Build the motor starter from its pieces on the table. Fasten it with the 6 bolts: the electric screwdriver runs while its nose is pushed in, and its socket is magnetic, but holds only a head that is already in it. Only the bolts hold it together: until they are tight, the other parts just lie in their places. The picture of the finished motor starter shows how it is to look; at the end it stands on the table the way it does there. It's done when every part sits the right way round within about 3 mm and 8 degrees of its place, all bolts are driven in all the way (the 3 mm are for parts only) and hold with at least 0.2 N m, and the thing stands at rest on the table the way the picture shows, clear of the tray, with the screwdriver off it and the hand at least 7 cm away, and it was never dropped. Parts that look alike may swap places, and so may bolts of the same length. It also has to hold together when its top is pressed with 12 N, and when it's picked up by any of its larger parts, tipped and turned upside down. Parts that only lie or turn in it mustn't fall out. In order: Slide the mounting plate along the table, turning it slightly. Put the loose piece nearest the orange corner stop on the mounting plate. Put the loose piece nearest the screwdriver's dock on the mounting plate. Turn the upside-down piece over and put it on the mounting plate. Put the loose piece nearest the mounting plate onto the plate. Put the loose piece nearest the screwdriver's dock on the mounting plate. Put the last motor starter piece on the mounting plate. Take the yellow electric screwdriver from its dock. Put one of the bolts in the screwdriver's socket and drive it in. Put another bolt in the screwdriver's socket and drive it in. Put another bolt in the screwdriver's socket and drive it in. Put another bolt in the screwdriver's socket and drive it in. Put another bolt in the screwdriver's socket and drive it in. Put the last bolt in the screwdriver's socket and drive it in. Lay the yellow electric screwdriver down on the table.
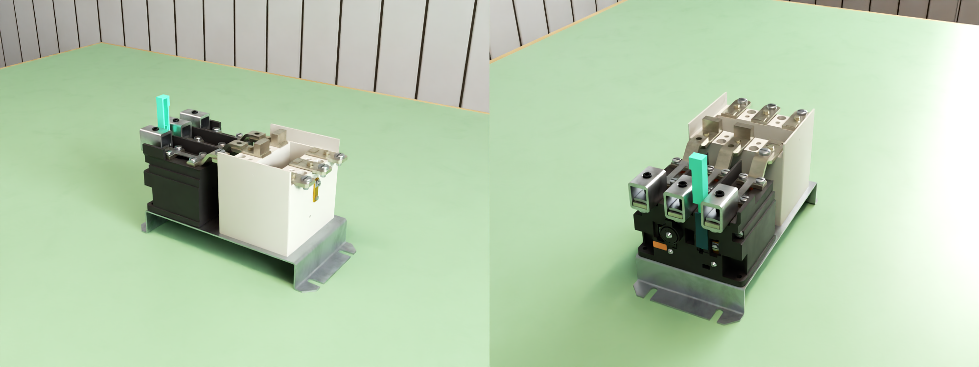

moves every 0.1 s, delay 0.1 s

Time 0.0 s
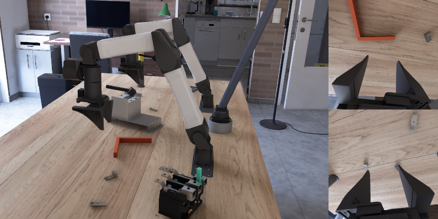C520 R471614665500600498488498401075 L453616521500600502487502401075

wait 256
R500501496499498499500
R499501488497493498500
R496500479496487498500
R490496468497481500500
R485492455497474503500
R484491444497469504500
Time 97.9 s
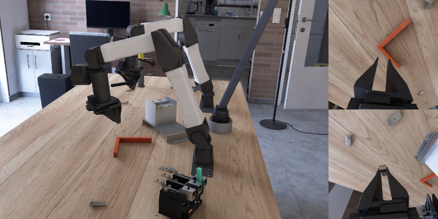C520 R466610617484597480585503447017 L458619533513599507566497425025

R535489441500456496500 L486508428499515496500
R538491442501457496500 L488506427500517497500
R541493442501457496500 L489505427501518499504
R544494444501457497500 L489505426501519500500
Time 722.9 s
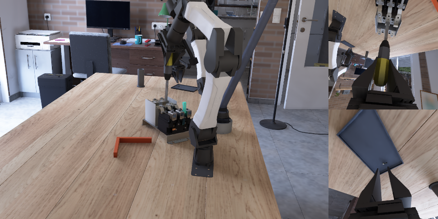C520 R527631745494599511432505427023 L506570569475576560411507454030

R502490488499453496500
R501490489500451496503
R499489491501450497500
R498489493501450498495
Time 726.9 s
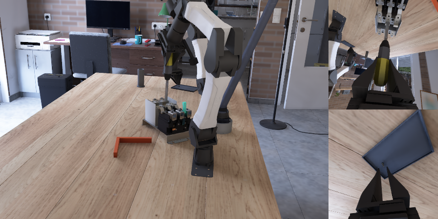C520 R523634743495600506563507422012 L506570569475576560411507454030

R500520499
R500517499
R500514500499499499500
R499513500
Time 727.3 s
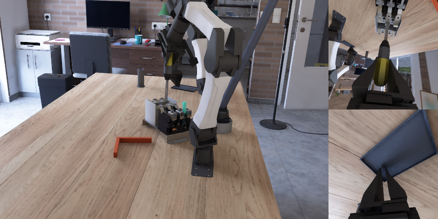C520 R524638743496600506563507423012 L506570569475576560411507454030

hold
R499507501500499500500
R499500503501500501500
R499496503
R499496503
R498496503502500501500
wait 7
R499496503502500501488
hold
R498496504502500501500
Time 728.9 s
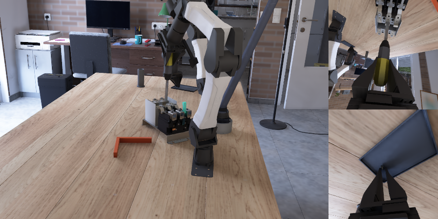C520 R524638743496600506563507423002 L506570569475576560411507454030

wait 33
R499490503 L496490505504500503500
R499478502504500502500 L498488503503500502500
R500472501 L498484504504501502500
R500470499503501501500 L498477507507502502500
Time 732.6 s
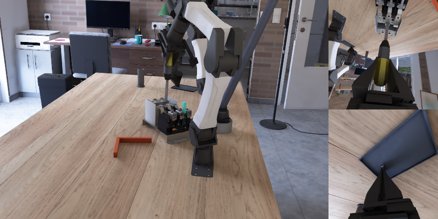C520 R524637743496600506563507423002 L506571569475576560411507454030

R495469495501504504500 L493468517512505505500
R484470490499508508500 L485460532518509509500
R472472481496513512500 L474459545521513512500
R458474470493517515500 L463461556523515514500
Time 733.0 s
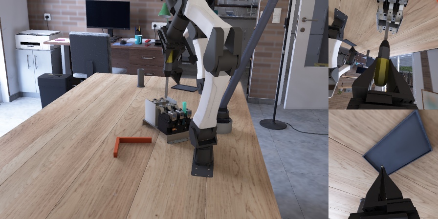C520 R523632742494600507560509421002 L506567571476574563410508457030

R448484458488520515500 L453464563524517516500
R445501448481523512500 L447466564524518518500
R446509441477525510500 L444468561523518518500
R449508438475526508500 L444470555521517518500
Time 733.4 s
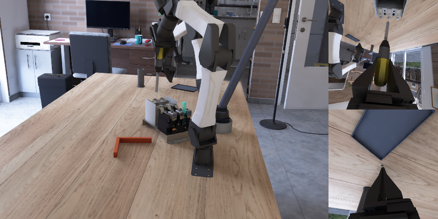C520 R508629731482598499546508411002 L493567585480566573405507468030

R451505436473527506500 L449472548520515517500
R454500434473527504500 L458473540518513516500
R456496432473526502500 L468473532
R460495429472526500500 L477471526
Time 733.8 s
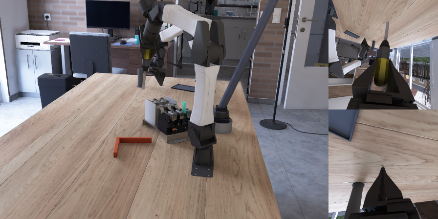C520 R494631715475595484528491404002 L481569593483560578403503477030

R464497426471525497500 L483469521513507512500
R468497424469525494500
R471496424469525491500
R473494424468524488500
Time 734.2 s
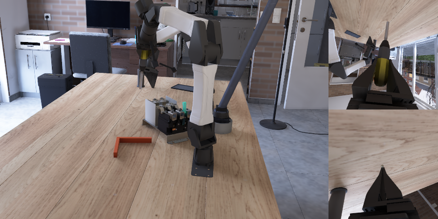C520 R484630696472590468509469405002 L480569595485558580402501481030

R476492424468524485500
R478489424468523482500
R483488423468523479500
R487488421468523475500
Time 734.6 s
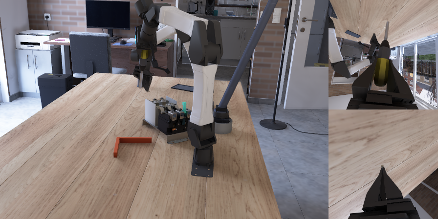C520 R479630678475584453491449414002 L480569595485558580402501481030

R492487420469523470500
R497487419469522466500
R501485420469522462500
R503483422470521459500
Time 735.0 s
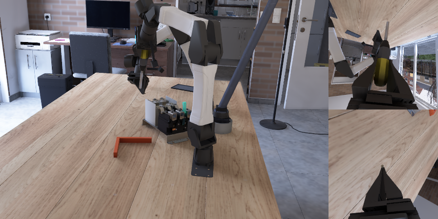C520 R475627655484574435463434435002 L480568595485558580402501481030

R504480425472521456500
R504478426473520452500
R503477428475519450500
R501476431477517449500
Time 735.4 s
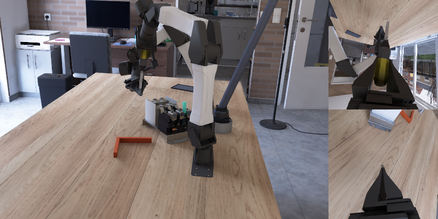C520 R475622635496561421433440456002 L480568595485558580402501481030

R498476434480516449500
R496475438483513451500
R496468444486511457500
R498456452489508468500
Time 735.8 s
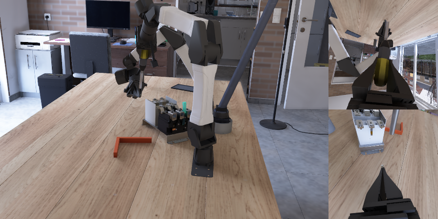C520 R475618618509549413413462470002 L480568595485558580402501481030

R500452464492506478500
R500456476494504486500
R500460486
R498466493
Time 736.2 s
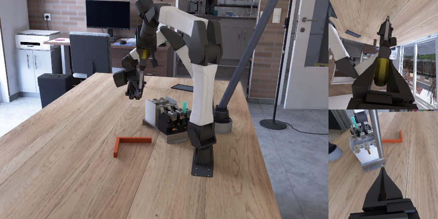C520 R476611608516541410405481474002 L480568595485558580402501481030

R499473496
hold
R500487498 L491472511510502508500
R499497499499500500500 L494474507509501507500
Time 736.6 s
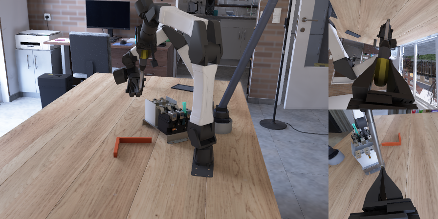C520 R476608607515540410405482476002 L480568595485558580402501481030

R499502500500500499500 L496476505508500506500
R499502500
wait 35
L495476506
R502497500500500498500 L493472509510501508500
R503494500 L492469511512501509500
R502495500500500499500 L493472510510501508500
R501496500500500501500 L496476508509501507500
R500496500 L497477506508501506500
L497478506
hold
hold
hold
hold
hold
hold
hold
hold
hold
hold
hold
hold
hold
hold
hold
hold
hold
hold
hold
hold
hold
hold
hold
hold
L496479507
R500493499499500501500 L494484509507501505500
R501491499498500501500 L493488510506501504500
L492490511505501504500
L492493511504501503500
L493497510503501502500
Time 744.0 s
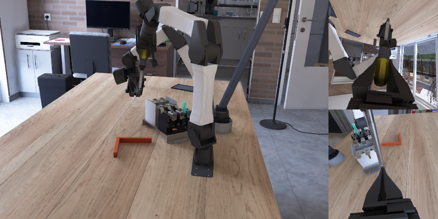C520 R476608607515540410405482476002 L480568596485558580402500481030

L493500508502500501500
L493498508
R500490498 L493497508
R500489498497501501500 L493499508502500501500
L493500508
R500489498 L493501507
L494498507
R501491499498500501500 L495489507505500503500
R500493499 L496483506506501505500
L496481506507501505500
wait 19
R501491498
R502487498496501499500 L496481506
R502483497494501498500 L497481506
R503480496493502497500 L497484505506501504500
R503477496492502497500 L497485505
R503476495 L497486505505500504500
R502479496
R502487498496501499500 L497483505506501505500
R501491499498501501500 L497482505
R501492500
hold
hold
R501491499
hold
hold
hold
hold
hold
